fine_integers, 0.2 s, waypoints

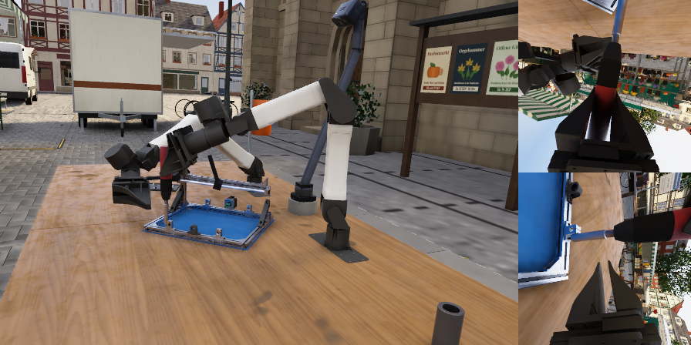R 527 66 83, 7 95 -31, 3 31 95, 13. L 484 89 177, 81 -41 -42, 45 89 0, 31. Camera 655 1112 408, -39 -90 -21, -92 39 5
52732,6588,8252,968,25129,18159,1300,48361,8892,17733,4612,19642,-3002,3106

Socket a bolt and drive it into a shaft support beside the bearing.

52737,6573,8237,986,25142,18157,1300,48356,8896,17645,4620,19648,-3012,2106
